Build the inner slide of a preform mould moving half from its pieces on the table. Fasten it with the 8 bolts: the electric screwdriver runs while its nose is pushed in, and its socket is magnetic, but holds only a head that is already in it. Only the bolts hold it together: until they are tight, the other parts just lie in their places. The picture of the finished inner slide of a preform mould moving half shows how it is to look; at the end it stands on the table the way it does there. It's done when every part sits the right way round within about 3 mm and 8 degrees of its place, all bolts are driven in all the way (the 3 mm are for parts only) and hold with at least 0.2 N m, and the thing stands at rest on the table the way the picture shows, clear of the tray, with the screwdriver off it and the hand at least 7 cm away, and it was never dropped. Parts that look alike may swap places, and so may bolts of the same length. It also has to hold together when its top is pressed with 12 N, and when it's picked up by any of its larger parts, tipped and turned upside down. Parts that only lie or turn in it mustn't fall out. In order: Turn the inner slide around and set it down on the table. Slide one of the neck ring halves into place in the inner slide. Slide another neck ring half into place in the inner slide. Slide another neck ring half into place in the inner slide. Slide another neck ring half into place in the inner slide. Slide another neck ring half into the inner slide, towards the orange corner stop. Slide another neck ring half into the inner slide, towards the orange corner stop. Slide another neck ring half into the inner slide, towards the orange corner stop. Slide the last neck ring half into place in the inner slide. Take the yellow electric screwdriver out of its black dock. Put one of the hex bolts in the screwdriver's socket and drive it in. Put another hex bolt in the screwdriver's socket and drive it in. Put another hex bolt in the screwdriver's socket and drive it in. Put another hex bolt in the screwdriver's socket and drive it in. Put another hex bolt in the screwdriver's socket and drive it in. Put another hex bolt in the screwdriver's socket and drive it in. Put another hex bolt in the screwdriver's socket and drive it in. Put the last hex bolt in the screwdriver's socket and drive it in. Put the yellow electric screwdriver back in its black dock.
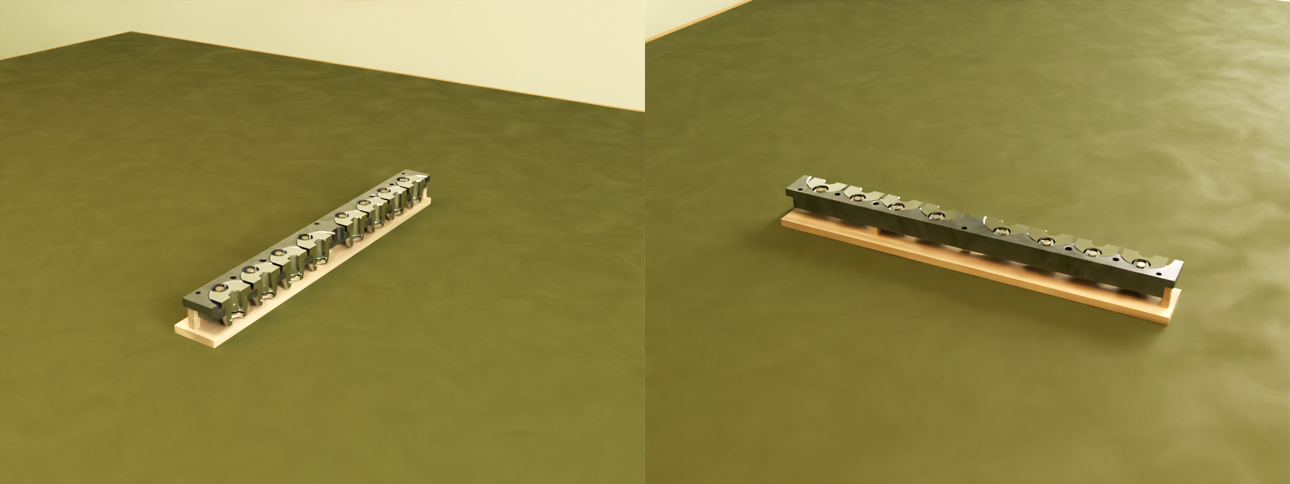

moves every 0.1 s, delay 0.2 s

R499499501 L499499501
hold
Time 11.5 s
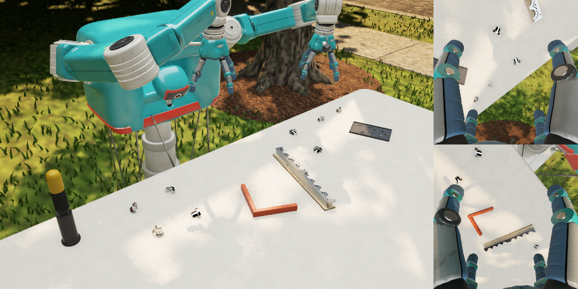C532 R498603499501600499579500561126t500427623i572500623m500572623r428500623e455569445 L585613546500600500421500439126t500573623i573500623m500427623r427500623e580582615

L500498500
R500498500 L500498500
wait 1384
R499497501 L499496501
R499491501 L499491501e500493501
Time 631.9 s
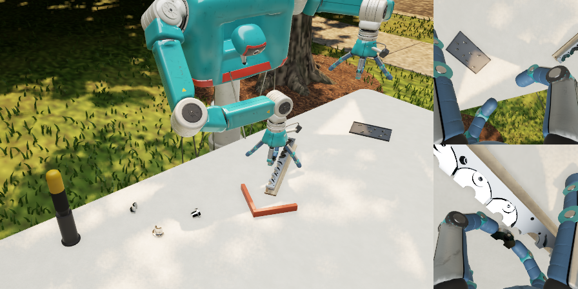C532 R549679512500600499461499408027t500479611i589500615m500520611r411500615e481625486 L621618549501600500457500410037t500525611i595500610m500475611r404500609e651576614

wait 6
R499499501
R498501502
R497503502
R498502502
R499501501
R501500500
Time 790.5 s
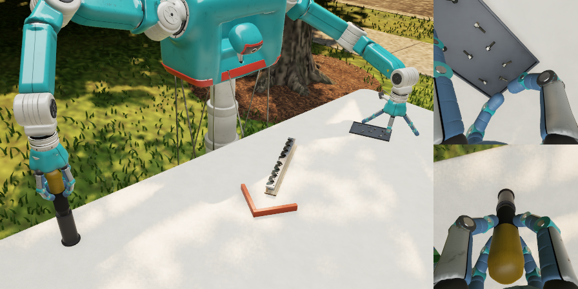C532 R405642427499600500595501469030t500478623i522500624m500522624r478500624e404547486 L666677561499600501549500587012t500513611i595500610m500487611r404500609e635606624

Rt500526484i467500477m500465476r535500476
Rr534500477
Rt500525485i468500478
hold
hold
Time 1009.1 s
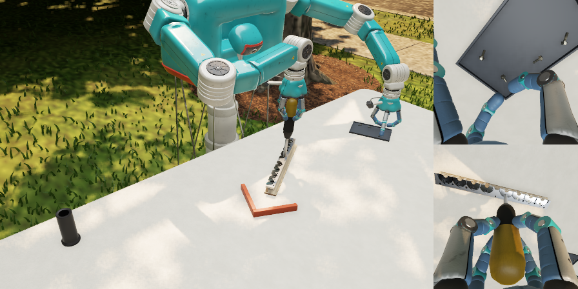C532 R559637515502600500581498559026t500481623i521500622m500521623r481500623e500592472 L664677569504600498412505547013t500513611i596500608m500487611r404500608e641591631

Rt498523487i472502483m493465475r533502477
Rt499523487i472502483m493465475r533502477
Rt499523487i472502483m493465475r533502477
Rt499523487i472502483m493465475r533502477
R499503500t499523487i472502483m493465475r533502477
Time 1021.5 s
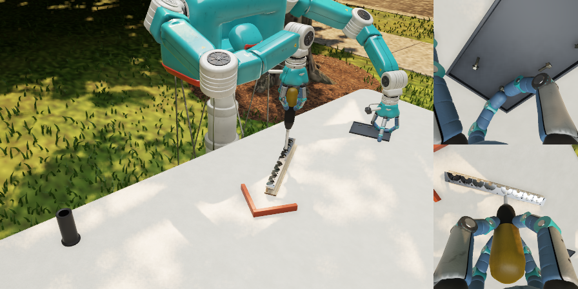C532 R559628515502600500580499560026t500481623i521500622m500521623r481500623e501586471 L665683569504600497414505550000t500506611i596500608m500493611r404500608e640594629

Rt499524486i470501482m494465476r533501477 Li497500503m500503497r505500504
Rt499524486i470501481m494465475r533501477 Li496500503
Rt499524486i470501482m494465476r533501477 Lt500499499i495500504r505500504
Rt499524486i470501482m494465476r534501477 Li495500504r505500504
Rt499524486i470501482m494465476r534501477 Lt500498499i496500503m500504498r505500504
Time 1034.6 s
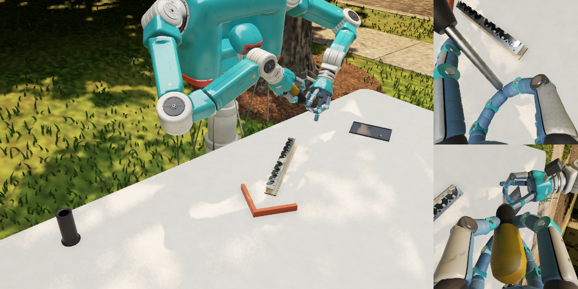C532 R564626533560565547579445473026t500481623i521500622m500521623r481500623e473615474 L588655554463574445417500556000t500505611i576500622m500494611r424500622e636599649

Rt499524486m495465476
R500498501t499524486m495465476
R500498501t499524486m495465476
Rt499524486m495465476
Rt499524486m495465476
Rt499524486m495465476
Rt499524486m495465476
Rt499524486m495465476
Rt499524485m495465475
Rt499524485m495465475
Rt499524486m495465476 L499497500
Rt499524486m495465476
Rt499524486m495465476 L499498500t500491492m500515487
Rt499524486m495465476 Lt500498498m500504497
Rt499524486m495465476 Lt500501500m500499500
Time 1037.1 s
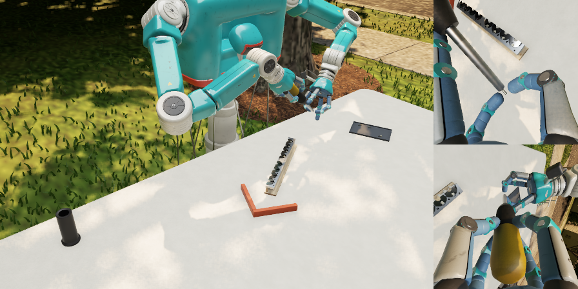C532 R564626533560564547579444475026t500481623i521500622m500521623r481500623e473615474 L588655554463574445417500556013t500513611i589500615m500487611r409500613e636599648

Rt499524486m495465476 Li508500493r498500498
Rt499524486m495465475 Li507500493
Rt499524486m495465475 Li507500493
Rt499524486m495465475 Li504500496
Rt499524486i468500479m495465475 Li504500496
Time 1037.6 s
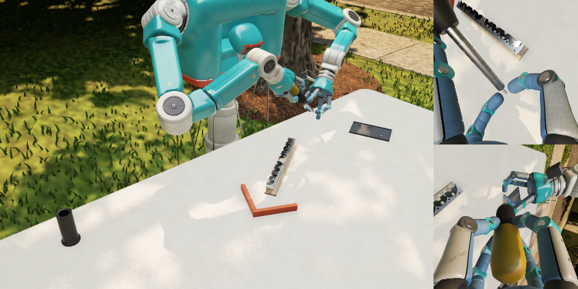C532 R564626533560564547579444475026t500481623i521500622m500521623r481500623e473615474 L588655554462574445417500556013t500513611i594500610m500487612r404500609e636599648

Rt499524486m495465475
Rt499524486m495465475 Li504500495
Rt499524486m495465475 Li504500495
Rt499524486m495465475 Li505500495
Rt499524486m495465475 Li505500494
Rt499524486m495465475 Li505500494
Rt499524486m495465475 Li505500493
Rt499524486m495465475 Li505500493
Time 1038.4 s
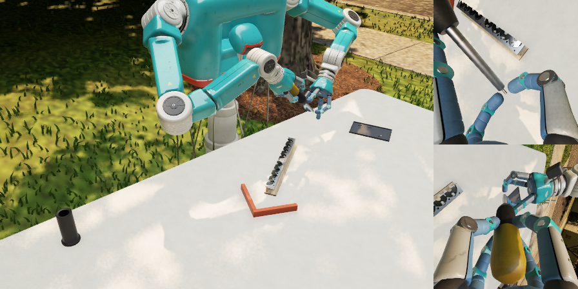C532 R564626533560564547579444475026t500481623i521500622m500521623r481500623e473615474 L588655554462574445417500556013t500513611i595500610m500487612r404500608e636599648

Rt499524486m495465475 Li505500493
Rt499524486m495465475 Li505500492
Rt499524486m495465475 Li505500492
Rt499524486m495465475 Li506500492
Rt499524486m495465475 Li506500491
Rt499524486m495465475 Li506500490
Rt499524486m495465475 Li507500490
Rt499524486m495465475 Li503500496
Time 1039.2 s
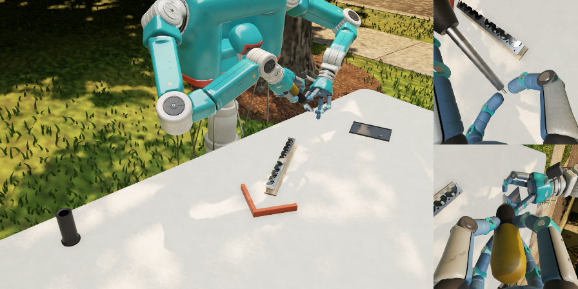C532 R564626533560564547579444475026t500481623i521500622m500521623r481500623e473615474 L588655554462574445417500556013t500513611i599500606m500487612r404500608e636599648

Rt499524486m495465475 Li497500503
Rt499524486m495465475 Li495500505
Rt499524486m496465475
Rt499524486m496465475r532500479 Li498500502
Rt499524486m496465475 Li498500502
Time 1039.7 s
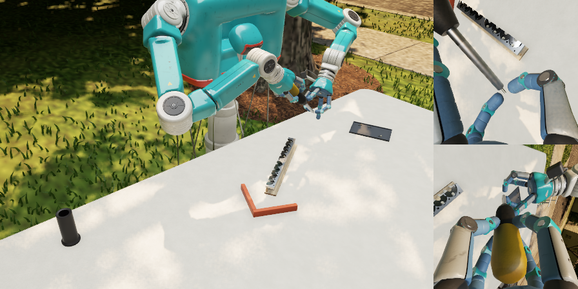C532 R564626533560565547579444475026t500481623i521500622m500521623r481500623e473615474 L588655554462574444417500556013t500513611i597500608m500487612r404500608e636599648

Rt499524486m496465475 Li498500502
Rt499524486m496465475r533500478 Li499500501
Rt499524486m496465475 Li499500500
Rt499524486m496465475
Rt499524486m496465475
Rt499524486m496465475
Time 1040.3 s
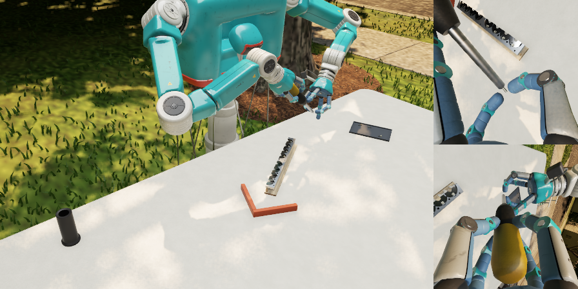C532 R564626533560565547579444475026t500481623i521500622m500521623r481500623e473615474 L588655554462574444417500556013t500513611i594500610m500487612r404500608e636599648

Rt499524486m496465475 Li504500496
Rt499524486m496465475
Rt499524486m496465475 Li505500495
Rt499524486m496465475 Li505500494
Rt499524486m496465475 Li506500494
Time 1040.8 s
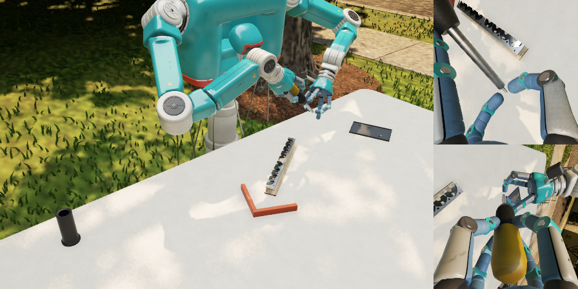C532 R564626533560565547579444475026t500481623i521500622m500521623r481500623e473615474 L588655554462574444417500556013t500513611i593500612m500487611r404500608e636599648

Rt499524486m496465475 Li506500494
Rt499524486m496465475 Li506500493
Rt499524486m496465475 Li506500493
Rt499524486m496465475 Li506500493
Rt499524486m496465475 Li506500492
Rt499524486m496465475 Li507500492
Rt499524486m496465475 Li507500491
Rt499524486m496465475 Li509500489
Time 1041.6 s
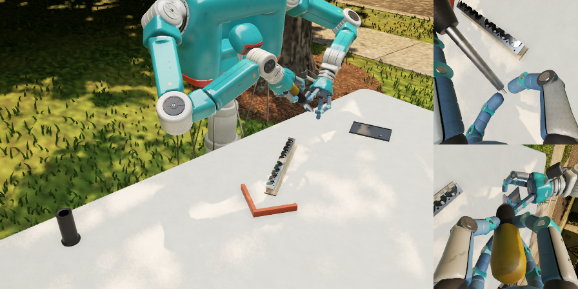C532 R564626533560564547579444475026t500481623i521500622m500521623r481500623e473615473 L588655554462574445417500556013t500513611i596500609m500487612r404500608e636599648

Rt499524486m496465475 Li508500490
Rt499524486m496465475 Li504500494
Rt499524486m496465475 Li499500502
Rt499524486m496465475 Li497500504
Rt499524486m496465475r532500479 Li496500504
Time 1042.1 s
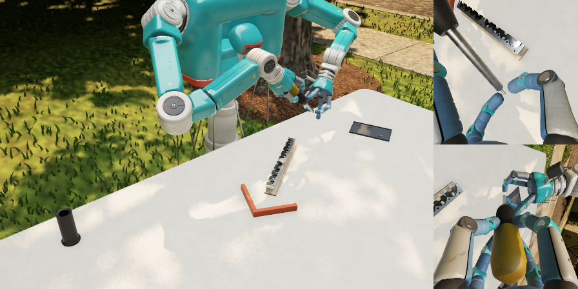C532 R564626533560564547579444475026t500481623i521500622m500521623r481500623e473615474 L588655554462574445417500556013t500513611i602500603m500487612r404500608e636599648

Rt499524486m496465475 Li496500504
Rt499524486m496465475
Rt499524486m496465475r533500478 Li498500501
Rt499524486m496465475 Li498500501
Rt499524486m496465475 Li498500501
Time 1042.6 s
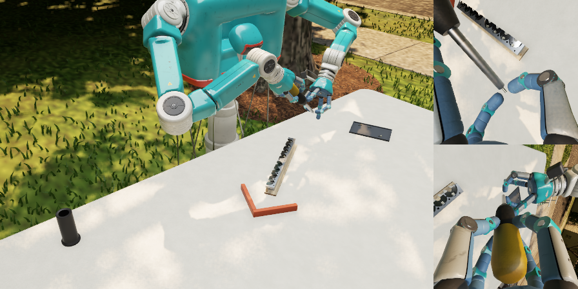C532 R564626533560565547579444475026t500481623i521500622m500521623r481500623e473615474 L588655554462574444417500556013t500513611i597500608m500487612r404500608e636599648

Rt499524486m496465475r532500479 Li498500502
Rt499524486m496465475
Rt499524486m496465475 Li503500498
Rt499524486m496465475r533500478
Rt499524486m496465475 Li503500497
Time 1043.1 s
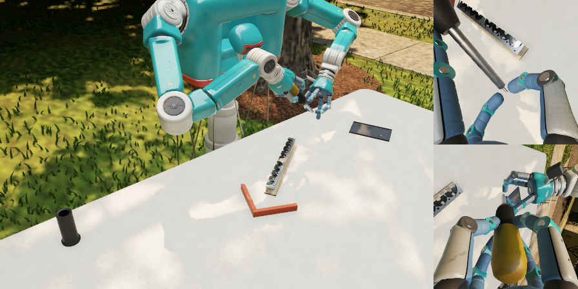C532 R564626533560565547579444475026t500481623i521500622m500521623r481500623e473615474 L588655554462574444417500556013t500513611i593500612m500487612r404500608e636599648

Rt499524486m496465475 Li503500497
Rt499524486m496465475r533500479 Li504500496
Rt499524486m496465475 Li502500498
Rt499524486m496465475 Li502500497
Rt499524486m496465475r534500477 Li502500497
Rt499524486m496465475 Li503500496
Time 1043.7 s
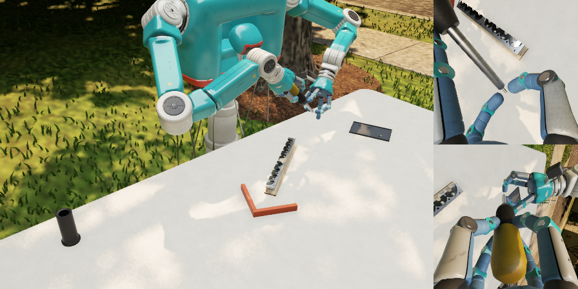C532 R564626533560565547579444475026t500481623i521500622m500521623r481500623e473615474 L588655554462574444417500556013t500513611i593500612m500487612r404500608e636599648

Rt499524486m496465475r533500478 Li504500495
Rt499524486m496465475 Li506500493
Rt499524486m496465475 Li506500493
Rt499524486m496465475 Li504500494
Rt499524486m496465475r534500477 Li504500494
Rt499524486m496465475 Li505500493
Rt499524486m496465475 Li505500492
Rt499524486m496465475r533500478 Li506500491
Rt499524486m496465475 Li507500491
Rt499524487m496465475 Li507500490
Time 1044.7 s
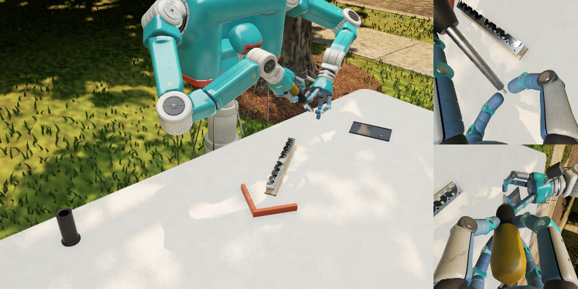C532 R564626533560564547579444475026t500481623i521500622m500521623r481500623e473615474 L588655554462574445417500556013t500513611i595500609m500487612r404500608e636599648

Rt499524486m496465475r534500477 Li508500489
Rt499524486m496465475 Li508500489
Rt499524486m496465475 Li507500489
Rt499524486m496465475r533500478 Li498500502
Rt499524486m496465475 Li494500506
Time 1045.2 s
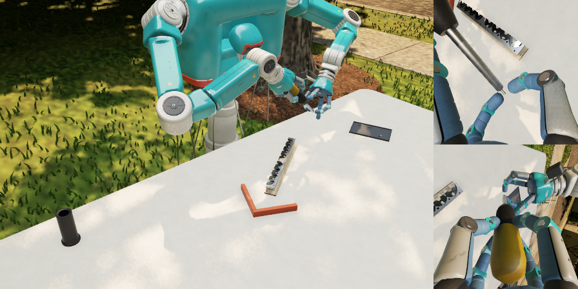C532 R564626533560564547579444475026t500481623i521500622m500520623r481500623e473615474 L588655554462574445417500556013t500513611i602500602m500487612r404500608e636599648

Rt499524486m496465475
Rt499524486m496465475 Li496500503
Rt499524486m496465475 Li497500502
Rt499524486m496465475 Li497500502
Rt499524486m496465475 Li498500502
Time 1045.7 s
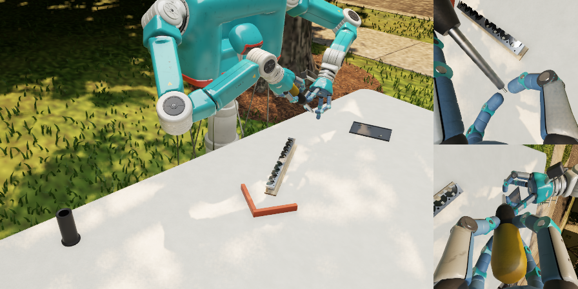C532 R564626533560565547579444475026t500481623i521500622m500520623r481500623e473615474 L588655554462574444417500556013t500513611i595500610m500487612r404500608e636599648

Rt499524486m496465475 Li501500499
Rt499524486m496465475 Li504500496
Rt499524486m496465475
Rt499524486m496465475 Li505500496
Rt499524486m496465475 Li505500495
Rt499524486m496465475 Li503500496
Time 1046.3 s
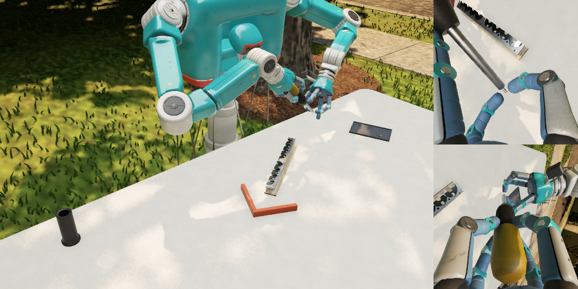C532 R564626533560565547579444475026t500481623i521500622m500520623r481500623e473615474 L588655554462574444417500556013t500513611i592500612m500487612r404500608e636599648

R496496500t499524486m496465475r534500477 L504497503i502500497
R493493499t499524486m496465475 L511495506i503500496e504485505
R491491497498499500500t499524486m496465475r533500478 L517493508
R490491495496498502500t499524486m496465475 L519491509
R491492492494496503500t499524486m496465475 L519491508500499500500
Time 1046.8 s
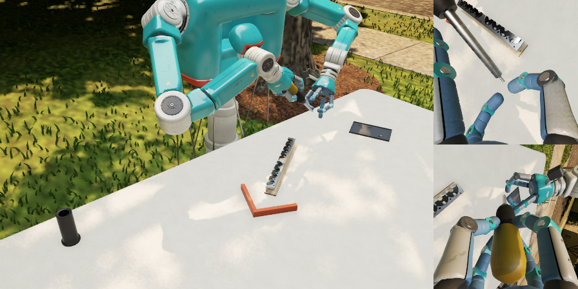C532 R562624532560565546579444476026t500481623i521500622m500520623r481500623e471613472 L592654556462574445417500556013t500513611i592500612m500487612r404500608e637594651

R493494489493494504500t499524486m496465475 L517492507501498501500
R496496484489491507500t499524486m496465475r534500477 L519495508506493504500i502500498
R499496480485489510500t499524486m496465475 L522498510512486507500
R501497477483486511500t499524486m496465475 L522501510515482508500
R501498475483485512500t499524486m496465475r533500478 L520503509516480508500i502500498
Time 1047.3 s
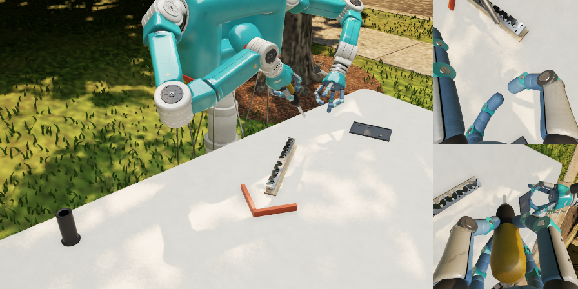C532 R559623525546579540587451497026t500481623i521500622m500520623r481500623e476602466 L603651561464577447412490546013t500513611i592500613m500487612r404500608e638585655

R501497475484484512500t499524486m496465475 L519505510518475509500
R501497476486485512500t499524486m496465475 L521507511520470510500
R501497480488486512500t499524486m496465475 L523508511521468509500
R501497483490487511500t499524486m496465475 L524508511521466508500
R501497485492489509500t499524486m496465475r534500477 L523508512520464507500
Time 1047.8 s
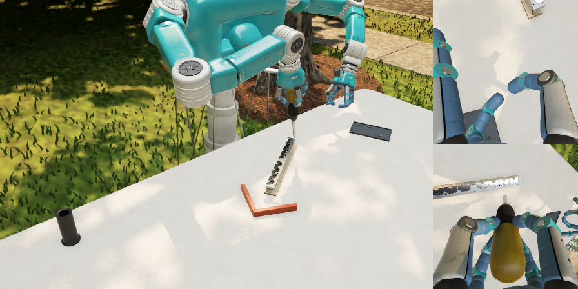C532 R559623511516596525591476533026t500481623i521500622m500520623r481500623e488587465 L615655566473588461406467492013t500513611i590500614m500487612r404500608e638583654

R500498488493491508500t499524486m496465475 L523508513520464506500
R500499489494492507500t499524486m496465475 L523509513519463504500e503499492
R500500489495492508500t499524486m496465475 L523509511518462503500m500501500
R500502488495492508500t499524486m496465475 L523509511517462501500
R500503489496492507500t499524486m496465475 L522508511516461499500
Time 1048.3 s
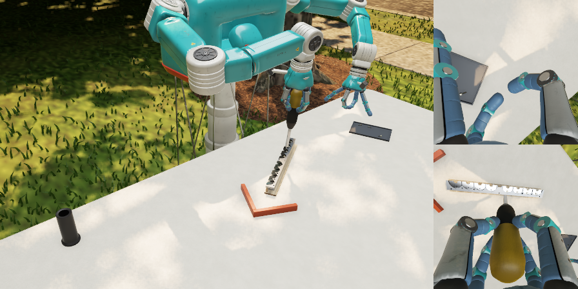C532 R559624504497599514586496551026t500481623i521500622m500520623r481500623e496581466 L628661573483597480440474425013t500513611i590500614m500487611r404500608e640583651

R500504493497494505500t499524486m496465475 L522508512515461498500
R499505497t499524486m496465475 L523509512514461497500
R499506500499499501500t499524486m496465475 L521512511512464495500
R500507500t499524486m496465475 L518515509510469494500
R500507501t499524486m496465475 L511518507506479496500
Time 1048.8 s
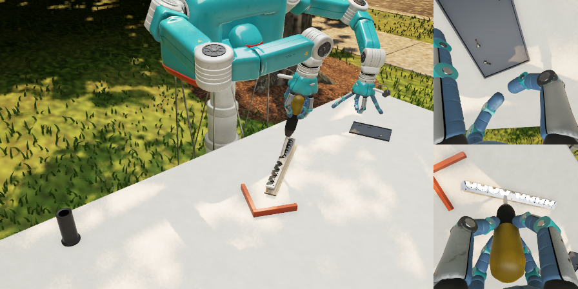C532 R559628500488599508581505558026t500481623i521500622m500520623r481500623e499581468 L641668579495600499505499400012t500513611i590500614m500487611r404500608e640587647

R500506501t499524486m496465475 L505519504503490498500
R499503501t499524486m496465475 L501515502501497499500
R499501500t499524486m496465475 L500509501
R499500500t499524486m496465475 L500504501
Rt499524486m496465475
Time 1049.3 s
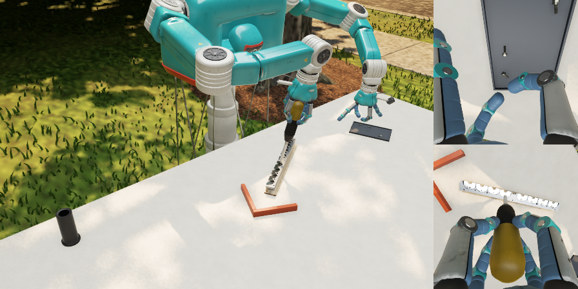C532 R559632500488599508581505559026t500481623i521500622m500520623r481500623e499583468 L644677580498600505525505403012t500513611i590500614m500487611r404500608e639592644

Rt499524486m496465475
Rt499524486m496465475 L499498500
Rt499524486m496465475
Rt499524486m496465475
Rt499524486m496465475
Rt499524486m496465475
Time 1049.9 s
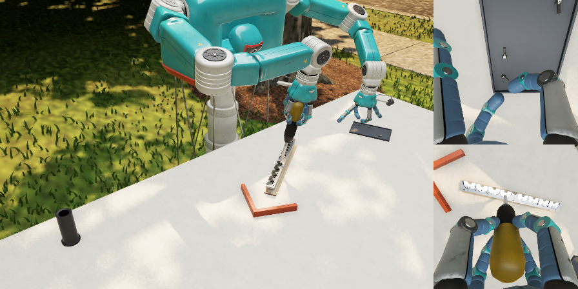C532 R559632500488599508581505559026t500481623i521500622m500520623r481500623e499583468 L644677580499600505525505403012t500513611i590500614m500487611r404500608e639593644

Rt499524486m496465475
Rt499524486m496465475
Rt499524486m496465475
Rt499524486m496465475
Rt499524486i468500478m496465475
Rt499524486m496465475
Rt499524485m496465475
Rt499524486m496465475r533500478
Rt499524486m496465475
Rt499524486m496465475
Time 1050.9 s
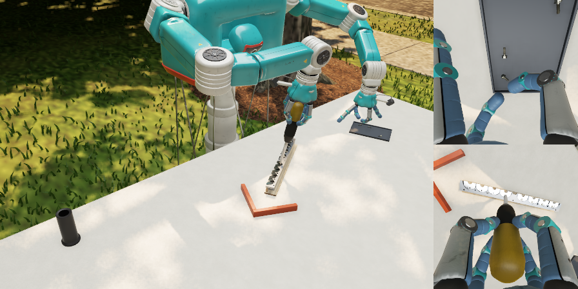C532 R559632500488599508581505559026t500481623i521500622m500520623r481500623e499583468 L644677580499600505525505403012t500513611i590500614m500487611r404500608e639593644

Rt499524486m496465476
Rt499524486m496465476
Rt499524486i468500479m496465475
Rt499524486m496465475
R500499500t499524486m496465475
R500501500t499524486m496465476
R500501500t499524486m496465476
R499500500t499524486m496465476
R499500501t499524486m496465475
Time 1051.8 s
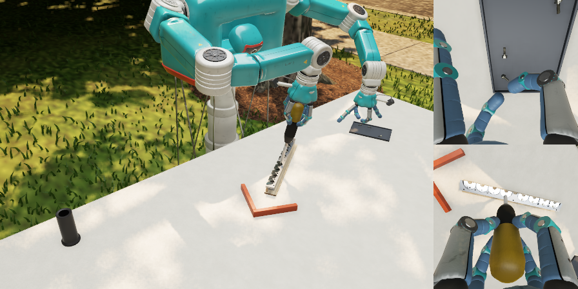C532 R559633499488599508581505559026t500481623i521500622m500520623r481500623e499584469 L644677580499600505525505403012t500513611i590500614m500487611r404500608e639593644

Rt499524486m496465475
R500499501t499524486m496465476
R500499500t499524486m496465476
R499498501t499524486m496465476
Rt499524486m496465475
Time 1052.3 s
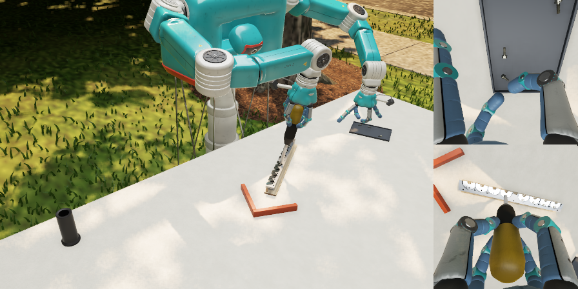C532 R559634499488599508581505559026t500481623i521500622m500520623r481500623e499584469 L644677580499600505525505403012t500513611i590500614m500487611r404500608e639593644

Rt499524486m496465475
Rt499524486m496465476
Rt499524486m496465476
Rt499524486m496465476
Rt499524486m496465476
Rt499524486m496465476
Rt499524486m496465476
R500498500t499524486m496465476
Rt499524486m496465476
R501497500t499524486m496465475
Rt499524486m496465475
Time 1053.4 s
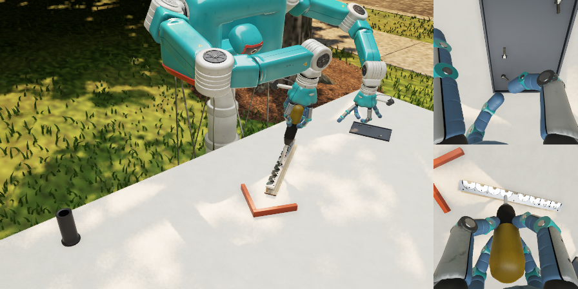C532 R559634499488599508581505559026t500481623i521500622m500520623r481500623e499584469 L644677580499600505525505403012t500513611i590500614m500487611r404500608e639593644

R501498500t499524486m496465475
R501498500t499524486m496465476
Rt499524486m496465475
Rt499524486m496465475
R500498501500500499500t499524486m496465475r534500477
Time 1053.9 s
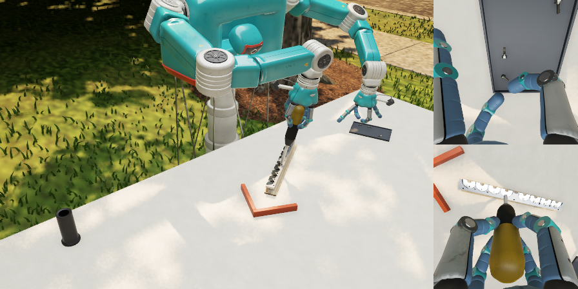C532 R560635499488599508581505559026t500481623i521500622m500520623r481500623e499584469 L644677580499600505525505403012t500513611i590500614m500487611r404500608e639593644

R498498502499500498500t499524486m496465475
R496497502498500497500t499524486m496465475
R494497503498500496500t499524486m496465475
R492497505497500495500t499524486m496465475
R490497506496500494500t499524486m496465475
R490497506497500494500t499524486m496465475
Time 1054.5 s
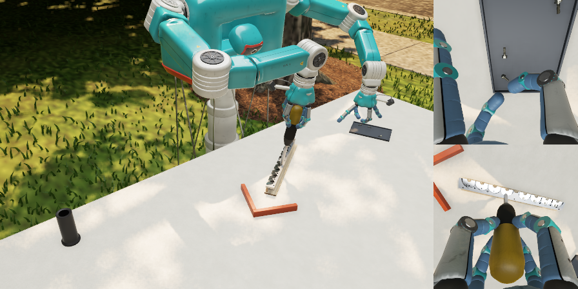C532 R558635500494600505581502559026t500481623i521500622m500520623r481500623e496585467 L644677580499600505525505403012t500513611i590500614m500487611r404500608e639593644

R491498505497500495500t499524486m496465475
R494498504498500496500t499524486m496465475
R497498503t499524486m496465475
R499498501500500499500t499524486m496465475
Rt499524486m496465475
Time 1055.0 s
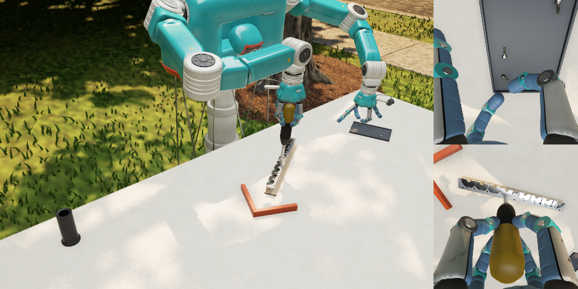C532 R554635502502600501581498559026t500481623i521500622m500520623r481500623e491585465 L644677580499600505525505403012t500513611i590500614m500487611r404500608e639593644

Rt499524486m496465475
R499498501t499524486m496465475
Rt499524486m496465475
Rt499524486m496465475
Rt499524486m496465475
Rt499524486m496465475
Rt499524486m496465475
Rt499524486m496465475
Rt499524486m496465475e499519505
Rt499524486m496465475
Rt499524486m496465475
Rt499524486m496465475
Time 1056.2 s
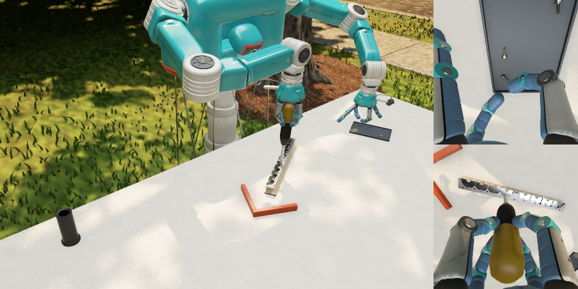C532 R554635502502600501581498559026t500481623i521500622m500521623r481500623e491590467 L644677580499600505525505403012t500513611i590500614m500487611r404500608e639593644

Rt499524486m496465475
Rt499524486m496465475
Rt499524486m496465475
Rt499524486m496465475
Rt499524486m496465475
Rt499524486m496465475
Rt499524486m496465475
R500499500t499524486m496465475
R500500500t499524486m496465475
R499501501t499524486m496465475
R499502501t499524486m496465475
Rt499524486m496465475
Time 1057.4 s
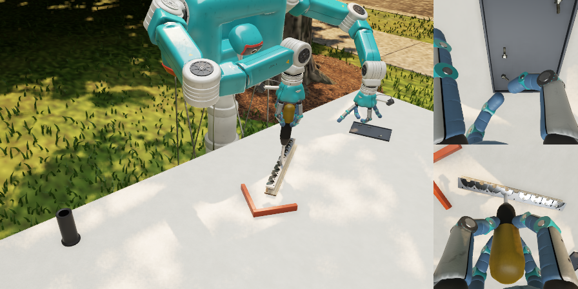C532 R555635502502600501581498559026t500481623i521500622m500521623r481500623e491590467 L644677580499600505525505403012t500513611i590500614m500487611r404500608e639593644

R499502501t499524486m496465475
Rt499524486m496465475
R499502501t499524486m496465475
R499502500t499524486m496465475
R498502500t499524486m496465475
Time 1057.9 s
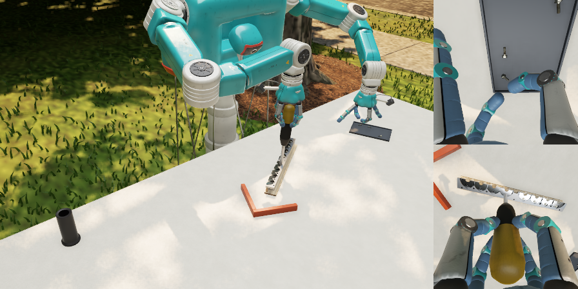C532 R554636502502600501581498559026t500481623i521500622m500521623r481500623e491591467 L644677580499600505525505403012t500513611i590500614m500487611r404500608e639593644

R498502500t499524486m496465475
R498503501t499524486m496465475
Rt499524486m496465475
Rt499524486m496465476
Rt499524486m496465476
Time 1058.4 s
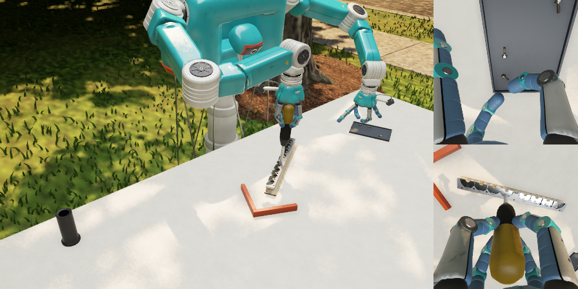C532 R554636502502600501581498559026t500481623i521500622m500520623r481500623e491591467 L644677580499600505525505403012t500513611i590500614m500487611r404500608e639593644

Rt499524486m496465475
R498503500t499524486m496465475
Rt499524486m496465475
Rt499524486m496465476
R499502501t499524486m496465476
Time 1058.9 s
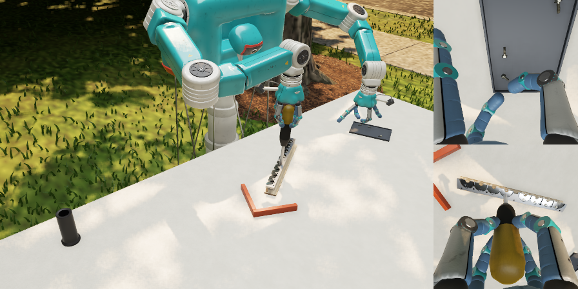C532 R554637502502600501581498559026t500481623i521500622m500520623r481500623e490591467 L644677580499600505525505403012t500513611i590500614m500487611r404500608e639593644

R499503501t499524486i469499480m496465476
Rt499524486m496465475
Rt499524486m496465475
Rt499524486m496465475
Rt499524486m496465476
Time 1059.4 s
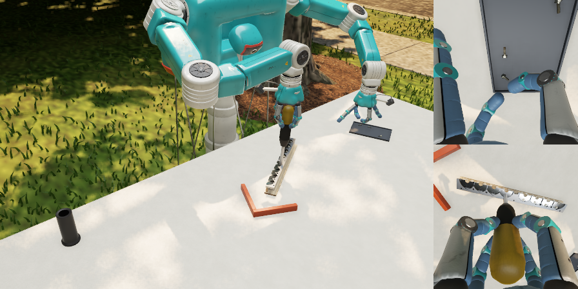C532 R554637502502600501581498559026t500481623i521500622m500520623r481500623e490591467 L644677580499600505525505403012t500513611i590500614m500487611r404500608e639593644

Rt499524486m496465476
R499503500t499524486m496465476
Rt499524486m496465476
Rt499524486m496465476
Rt499524486i469499480m496465476r534499477
